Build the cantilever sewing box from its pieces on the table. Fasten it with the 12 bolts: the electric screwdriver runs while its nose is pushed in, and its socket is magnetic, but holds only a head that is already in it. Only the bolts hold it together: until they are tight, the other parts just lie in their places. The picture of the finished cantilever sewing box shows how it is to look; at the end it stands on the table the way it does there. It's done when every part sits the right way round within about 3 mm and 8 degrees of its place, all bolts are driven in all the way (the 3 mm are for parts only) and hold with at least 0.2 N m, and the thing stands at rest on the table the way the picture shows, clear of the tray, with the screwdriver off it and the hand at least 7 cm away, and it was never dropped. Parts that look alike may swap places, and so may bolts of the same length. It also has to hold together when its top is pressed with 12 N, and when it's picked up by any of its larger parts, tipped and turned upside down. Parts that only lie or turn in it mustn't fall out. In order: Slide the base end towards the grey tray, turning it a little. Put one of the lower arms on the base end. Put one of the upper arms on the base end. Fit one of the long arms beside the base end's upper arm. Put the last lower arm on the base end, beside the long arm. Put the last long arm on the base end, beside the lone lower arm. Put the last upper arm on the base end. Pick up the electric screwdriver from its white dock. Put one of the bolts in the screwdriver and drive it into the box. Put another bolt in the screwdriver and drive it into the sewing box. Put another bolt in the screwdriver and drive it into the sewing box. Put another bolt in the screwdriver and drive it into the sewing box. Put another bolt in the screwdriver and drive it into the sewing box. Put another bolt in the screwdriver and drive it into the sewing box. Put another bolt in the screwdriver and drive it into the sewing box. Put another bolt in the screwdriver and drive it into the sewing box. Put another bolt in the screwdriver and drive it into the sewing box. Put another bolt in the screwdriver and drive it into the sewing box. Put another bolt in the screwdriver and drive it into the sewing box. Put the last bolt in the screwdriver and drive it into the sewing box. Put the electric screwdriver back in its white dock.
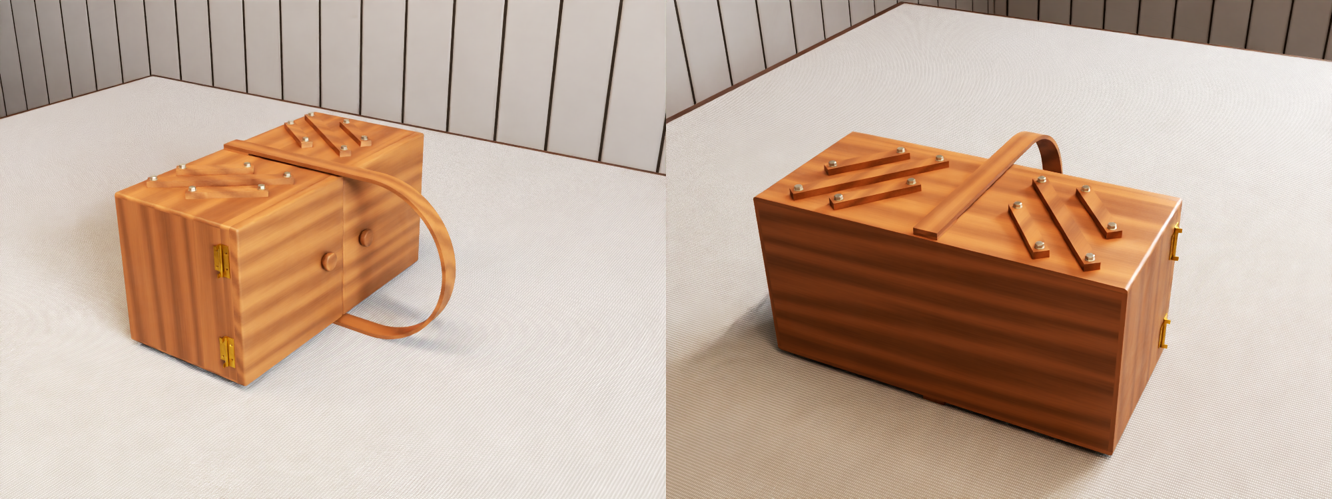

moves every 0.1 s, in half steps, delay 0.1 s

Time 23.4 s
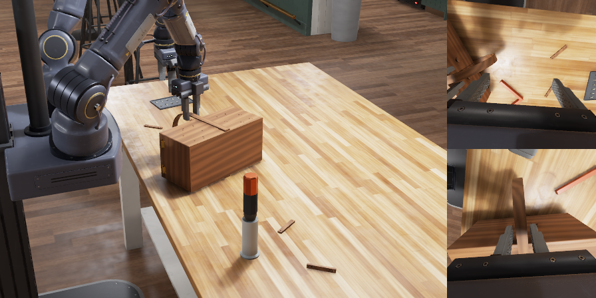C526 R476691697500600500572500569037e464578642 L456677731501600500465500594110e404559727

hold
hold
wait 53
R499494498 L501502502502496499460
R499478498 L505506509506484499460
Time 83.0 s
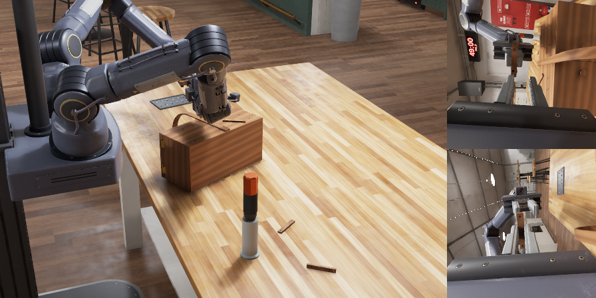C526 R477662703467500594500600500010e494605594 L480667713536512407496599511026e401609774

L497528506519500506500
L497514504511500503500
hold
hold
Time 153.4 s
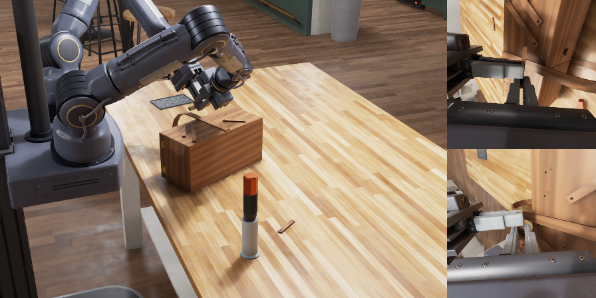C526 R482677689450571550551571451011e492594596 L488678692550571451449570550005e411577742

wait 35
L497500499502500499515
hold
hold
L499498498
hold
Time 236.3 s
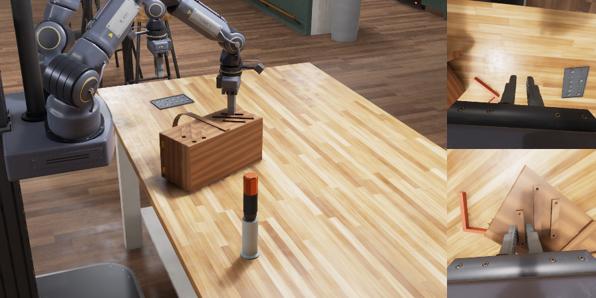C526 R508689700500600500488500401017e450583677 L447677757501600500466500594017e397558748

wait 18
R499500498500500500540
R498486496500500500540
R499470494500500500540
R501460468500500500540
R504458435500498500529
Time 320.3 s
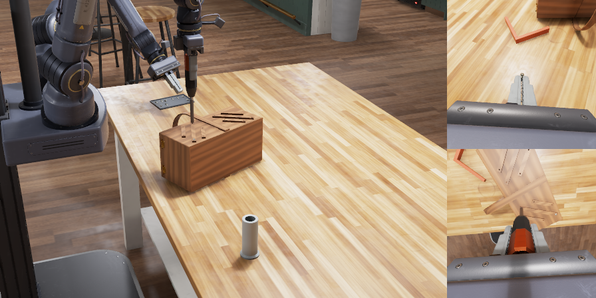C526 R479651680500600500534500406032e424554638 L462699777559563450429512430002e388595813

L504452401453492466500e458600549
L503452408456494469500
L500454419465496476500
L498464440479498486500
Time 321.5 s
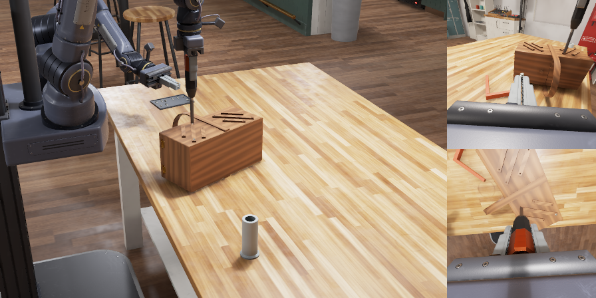C526 R479652680500600500534500406032e424554638 L463684747576517437436500423002e377623825

hold
hold
hold
hold
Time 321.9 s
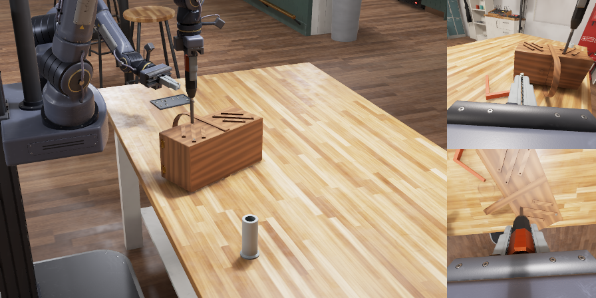C526 R479652680500600500534500406032e424554638 L463684747576517437436500423002e377623825

hold
hold
hold
hold
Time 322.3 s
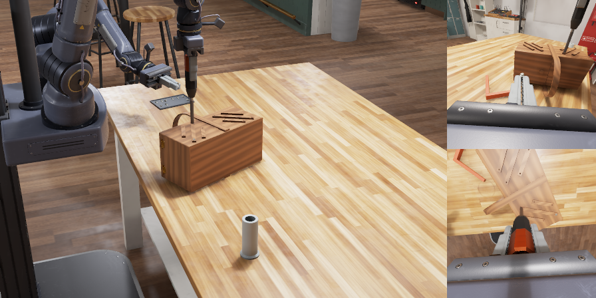C526 R479652680500600500534500406032e424554638 L463684747576517437436500423002e377623825

hold
hold
hold
hold
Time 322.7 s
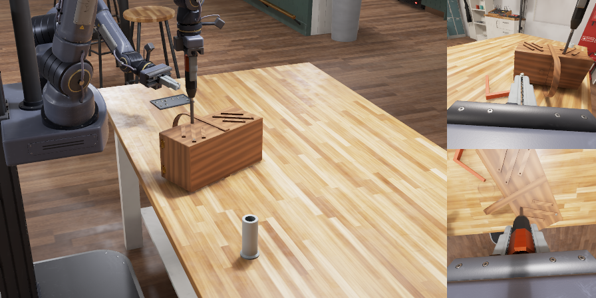C526 R479652680500600500534500406032e424554638 L463684747576517437436500423002e377623825

hold
hold
hold
hold
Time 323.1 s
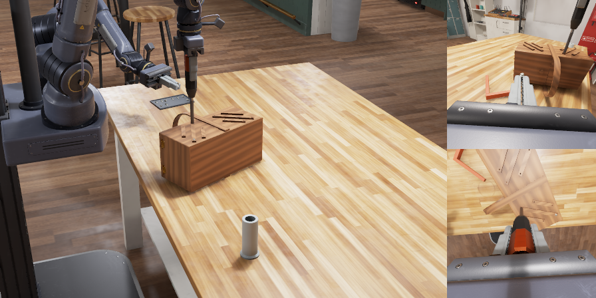C526 R479652680500600500534500406032e424554638 L463684747576517437436500423002e377623825

hold
hold
hold
hold
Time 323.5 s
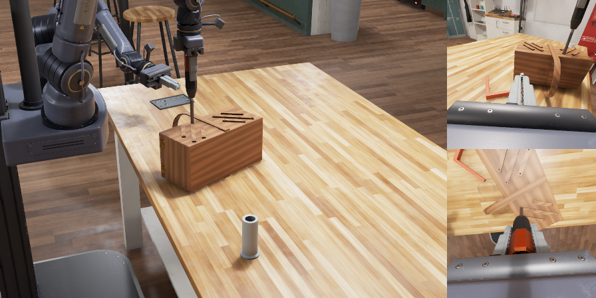C526 R479652680500600500534500406032e424554638 L463684747576517437436500423002e377623825

hold
R497504499
R499500498
R498494496
R498496496502494499500
R496498497500488500500
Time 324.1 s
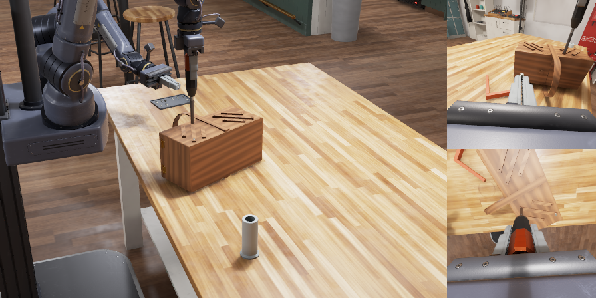C526 R479651680500600500534500406032e424554638 L463684747576517437436500423002e377623825

R497494499500492500500
R497488499
R497478499
R497470506
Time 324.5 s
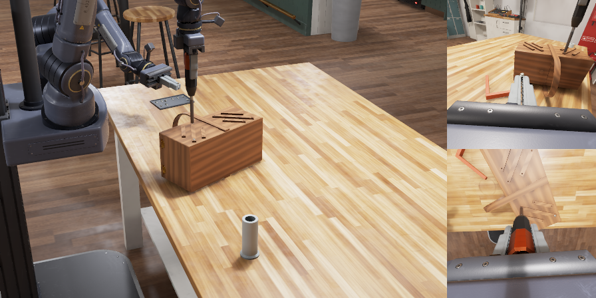C526 R479650680500600500539500408032e424554637 L463684747576517437436500423002e377623825

R491464530
R486460555500502500500
R480464578
R475472594500502500500
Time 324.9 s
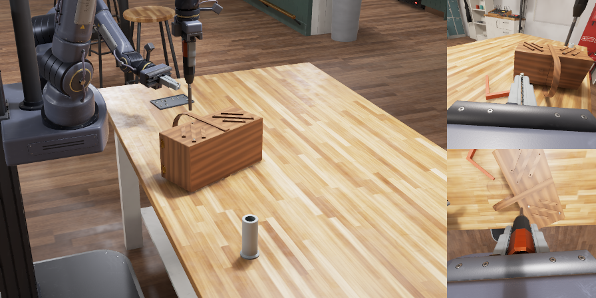C526 R477642688500600500538500408032e423554638 L463684747576517437436500423002e377623825

R476476601
R478480600502502499500
R475486603502502499500
R472490601500502500500
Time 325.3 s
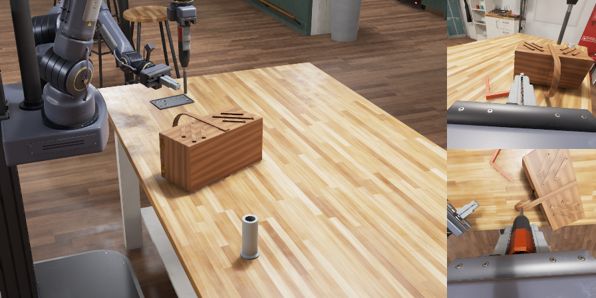C526 R472638711500600500537500407032e426554650 L463684747576517437436500423002e377623825

R472490601500502500500
R473492600502502499500
R480498590502502499500
R482502577502502499500
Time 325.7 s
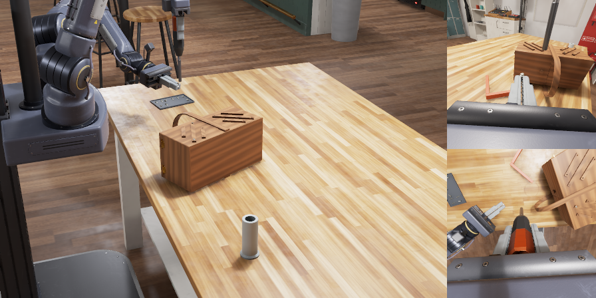C526 R466636734500600500535500406032e428557666 L463684747576517437436500423002e377623825

R489504551
R493504526
R496504514
R495504512
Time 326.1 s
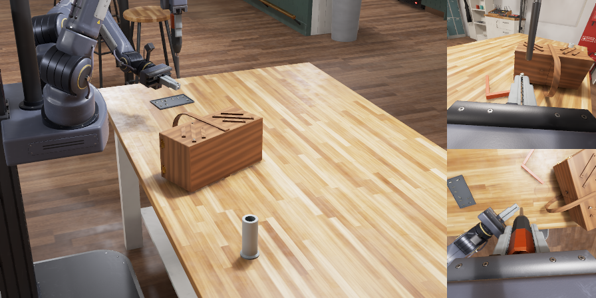C526 R464638744500600500535500406032e429561675 L463684747576517437436500423002e377623825

R494502510
R495502507
R496500505
hold
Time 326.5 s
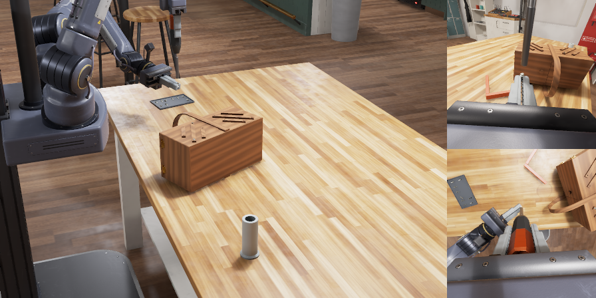C526 R463639747500600500535500406032e429562678 L463684747576517437436500423002e377623825

hold
hold
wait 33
L498494496
L496486497
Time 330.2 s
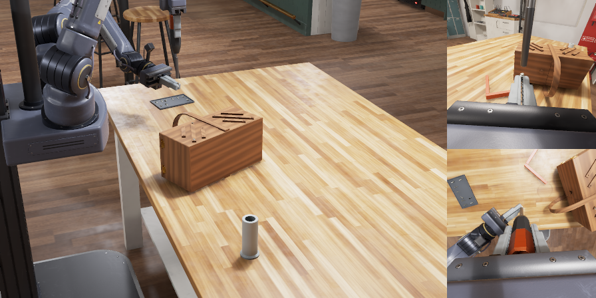C526 R463639747500600500535500406032e429562678 L463684747576517437436500423002e377623825

L496484497
L497484499
L499484498
L499488498
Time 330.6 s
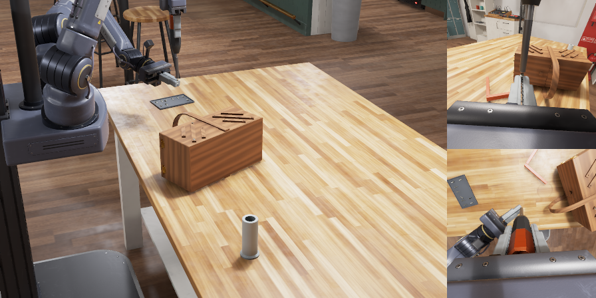C526 R463639747500600500535500406032e429562678 L463680747576518437436500423002e376620825

hold
L498494496
hold
hold
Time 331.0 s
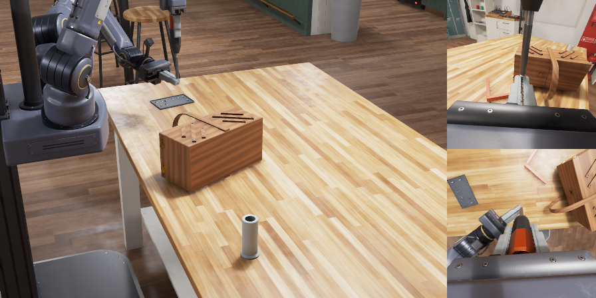C526 R463639747500600500535500406032e429562678 L463679747576518437436500423002e375618825

hold
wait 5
R500498496500488500500
R497498495500474500500
R497498495499468498500
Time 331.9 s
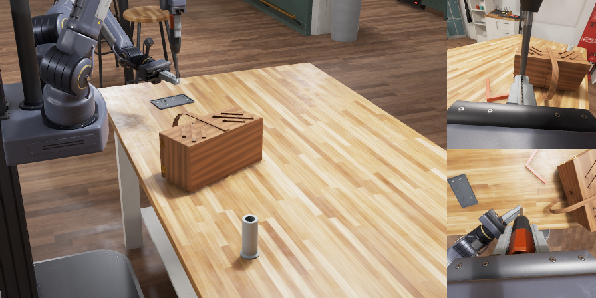C526 R463639747500600501538501408032e430562678 L463679747576518437436500423002e375618825

R498500496499466498500
R499500498498464501500
R501498497498464501500
R498498496500466500500
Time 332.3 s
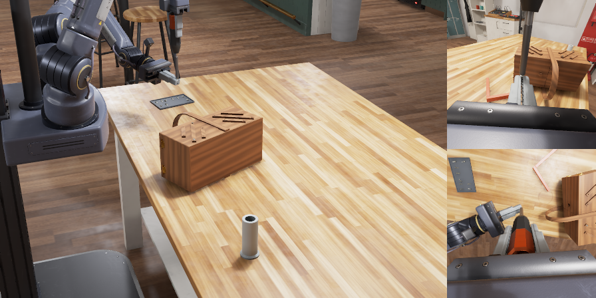C526 R463639747500600501561500421032e431562677 L463679747576518437436500423002e375618825

R498498496500466500500
R498500496499466498500
R498500496500464500500
R498498496500464500500
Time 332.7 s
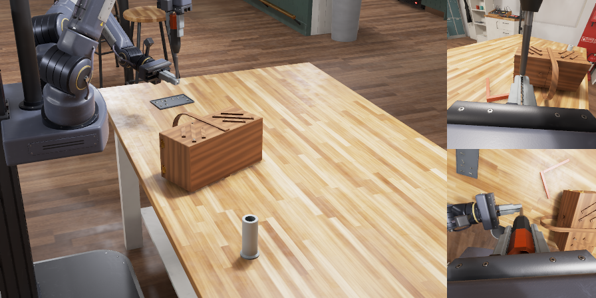C526 R463639747500600501579500439032e433563676 L463679747576518437436500423002e375618825

R498498496500466500500
R499498498500466500500
R499498498500468500500
R498498496500486500500
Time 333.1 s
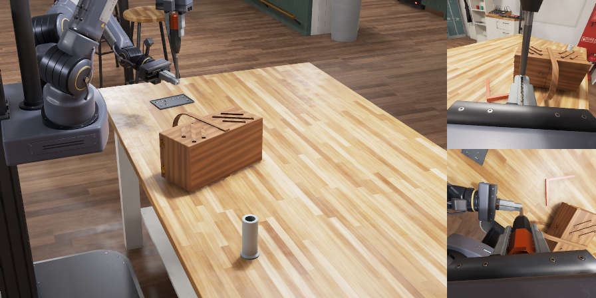C526 R463639747500600501593500463032e435563675 L463679747576518437436500423002e375618825

R498498496500508500500
R498498496500512500500
hold
hold
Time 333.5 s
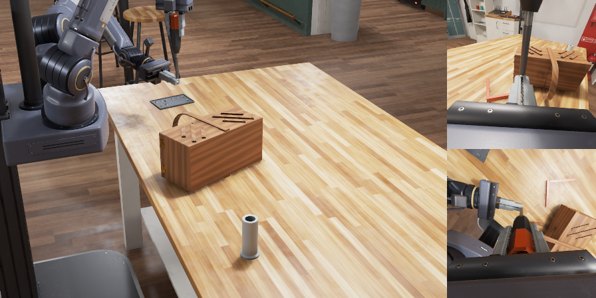C526 R463639747500600501594500465032e435563675 L463679747576518437436500423002e375618825

hold
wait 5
R499498498500494500500
R499498498500480500500
R499498498500470500500
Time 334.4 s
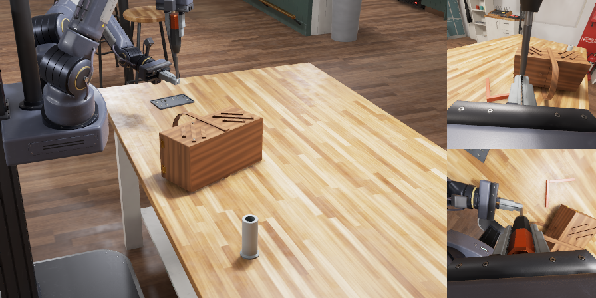C526 R463639747500600500594500466032e435563675 L463679747576518437436500423002e375618825

R499498498500466500500
R497498499500466500500
R496496497502466499500
R495496496502464499500
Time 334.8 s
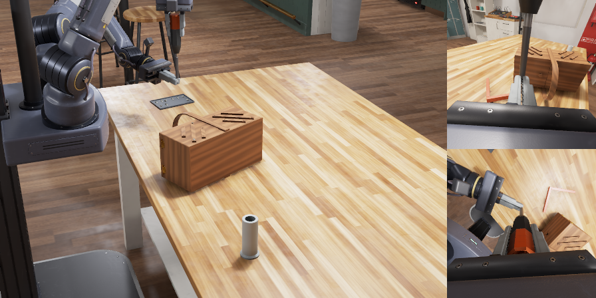C526 R463639748500600500600500490032e437564675 L463679747576517437436500423002e375618825

R497498495500466500500
R500498496500466500500
R500498496500466500500
R500498496500466500500
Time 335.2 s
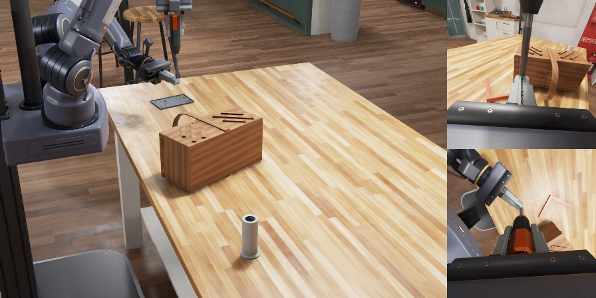C526 R462640747500600500599500517032e438565674 L463679747576517437436500423001e375618825

R499498498500466500500
R499498498500474500500
R499498498500496500500
R498498496500510500500
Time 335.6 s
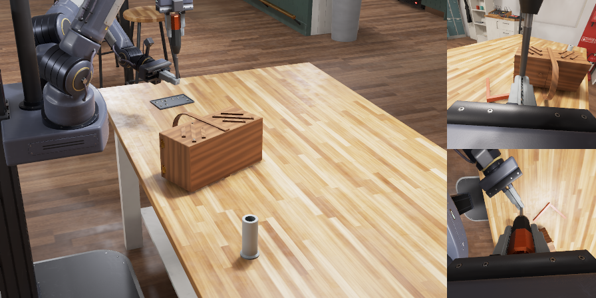C526 R463640747500600500592500540032e440565673 L463679747576518437436500423001e375618825

R498498496500510500500
hold
hold
hold
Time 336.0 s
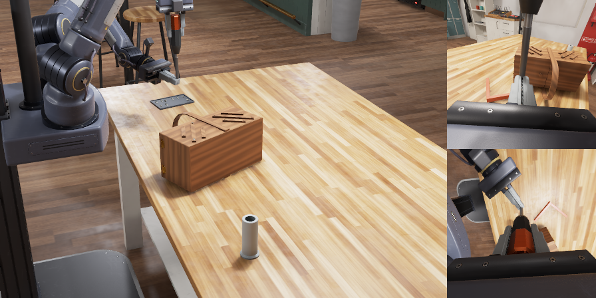C526 R463640747500600500594500535032e440565673 L463679747576518437436500423001e375618825

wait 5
L499498498500500500514
L499498498500500500510
hold
hold
hold
hold
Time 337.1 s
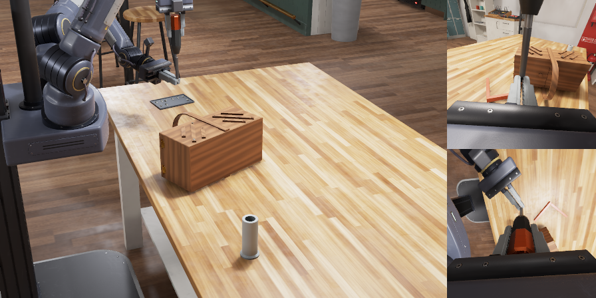C526 R463640747500600500594500535032e440565673 L463679747576518437436500423010e375618825

hold
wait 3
L498504496
L498512496
L499518498
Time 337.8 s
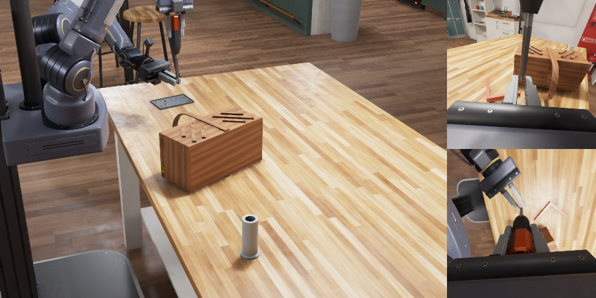C526 R463640747500600500594500535032e440565674 L463680747576518437436500423011e375618825

L498520496
L498516496
hold
hold
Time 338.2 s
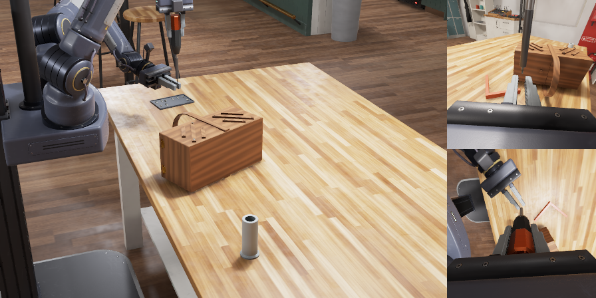C526 R463640747500600500594500535032e440565674 L463684747576517437436500423011e376622825

hold
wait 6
L499500498503500501500
R499498489500510500500 L499504507510500506500
R501498477500522500500 L499510516516502514500
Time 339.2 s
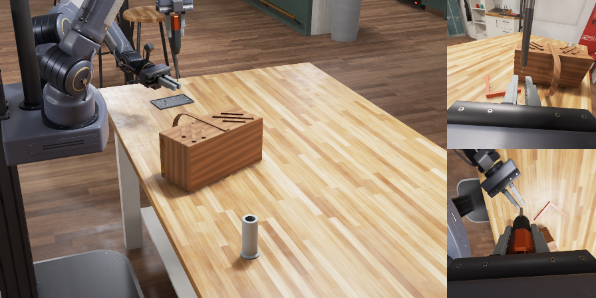C526 R463640747500600500594500534032e440565674 L463684747575519437436500423011e376622825

R505496454500536500500 L500522538526502524500
R508498433500546500500 L501534563535502531500
R511496417500550500500 L502540580540504533500
R514496407500552500500 L503542591541506535500
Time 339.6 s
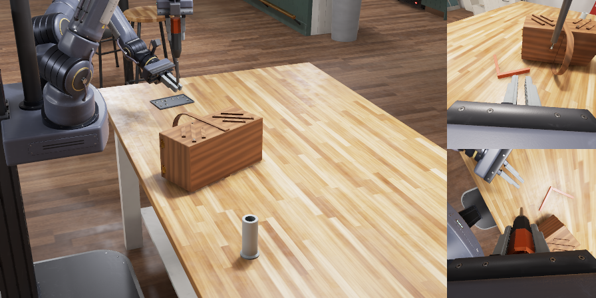C526 R464640736500600500600500505032e437562667 L463690759568547443434504425011e380606821

R514496402499550498500 L503540596538504534500
R513498400500550500500 L501540597538504534500
R510500402500548500500 L497544597537506535500
R509500401498546501500 L497544597535506536500
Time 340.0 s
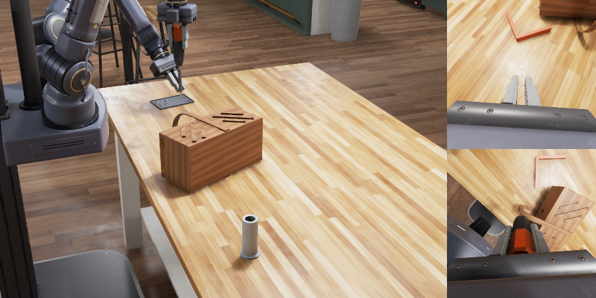C526 R467640715500600501594500466032e431557651 L464699781550576459430508429011e394587805

R510500400498548501500 L496544599535508536500
R511500401500548500500 L492542597535508536500
R510500400500548500500 L491544599537508537500
R511502397498548501500 L493544599537508539500
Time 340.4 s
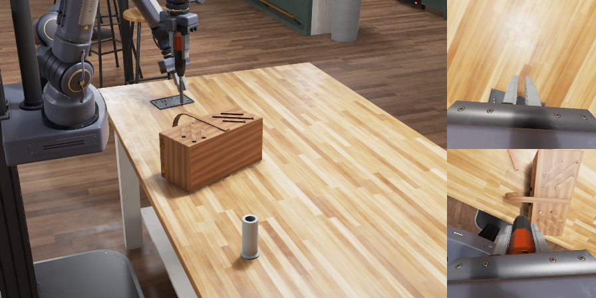C526 R470641693500600501575500434032e424554638 L463708804525595480424506435011e412586792

R513502400498548501500 L495544589532508535500
R514502402500550500500 L495544580527508529500
R512504410499544498500 L496538556516504517500
R510506420499536498500 L497530533
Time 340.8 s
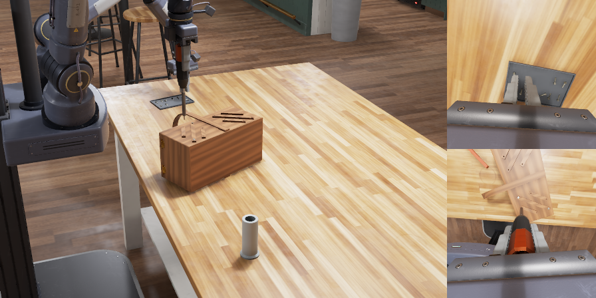C526 R474642671500600501546501411032e416554628 L463717823502600500420502441011e428598782

R508506442500520500500 L495518516501500502500
R505504463 L497506504
R501502481
hold
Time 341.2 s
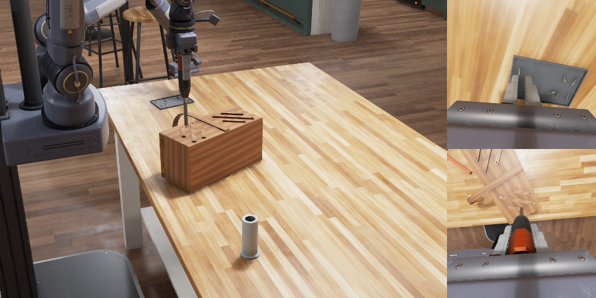C526 R475644660500600501534501406032e412554624 L463720826500600501420501441011e430603784

hold
hold
hold
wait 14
R495500498 L498502501
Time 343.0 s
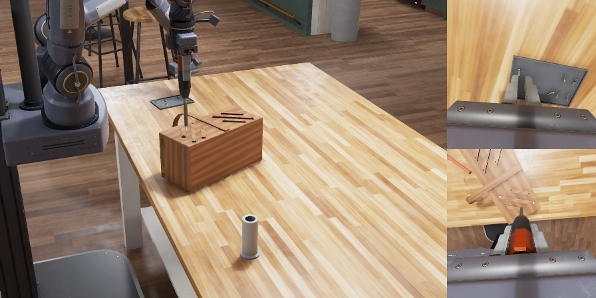C526 R475644660500600500535500406032e412554624 L463720826500600501420501441011e430603784

R491502496 L500508500500498500500
R488504495 L500512500500496500500
R489506497 L498512501
R492504497 L497510499
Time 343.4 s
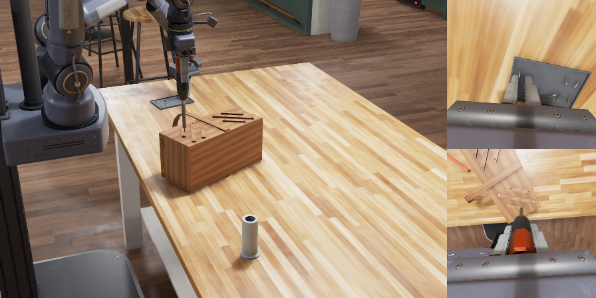C526 R474646659500600500535500406032e412554624 L463722826500600501421501439011e431605784

R496502497 L499508498
L499504498
R498500501 L497504499
L497504499
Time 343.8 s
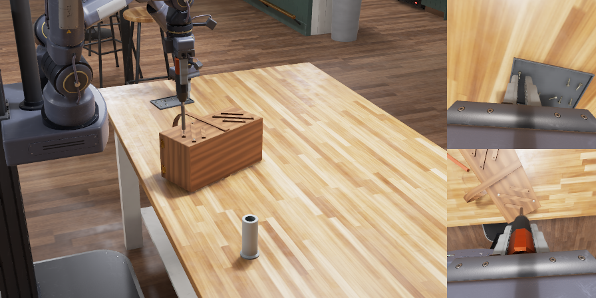C526 R474647659500600501534500406032e411554623 L463724826500600501421501439011e431606784

L497504499
L500502500
L500504500
L499506498
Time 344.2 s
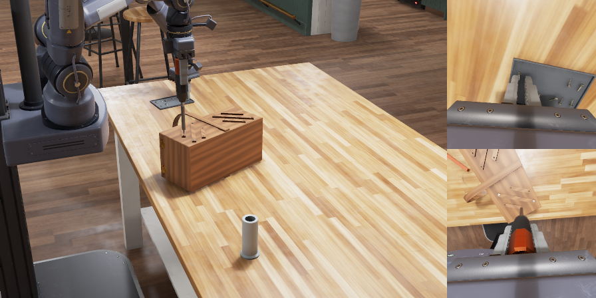C526 R473647659500600500535500406032e412554624 L463725826500600501421501439011e431607785

L500504500
L500504500
hold
hold
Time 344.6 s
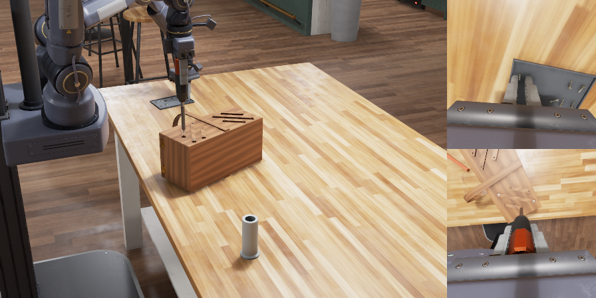C526 R473647659500600501535500406032e412554624 L463726826500600501421501439011e432608785

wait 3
L498502501500500500488
hold
R496498497
hold
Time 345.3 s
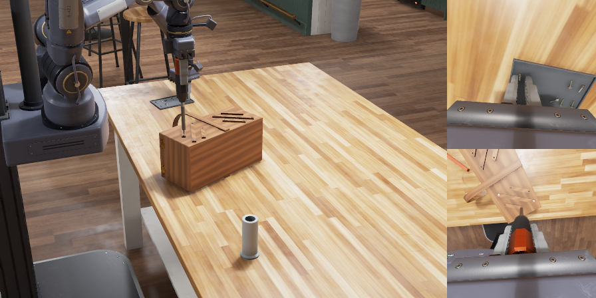C526 R474647659500600501535500406032e412554624 L463726826500600501421500439011e432608785

R497500499 L500502500
R498502501
R497502499
R497502499
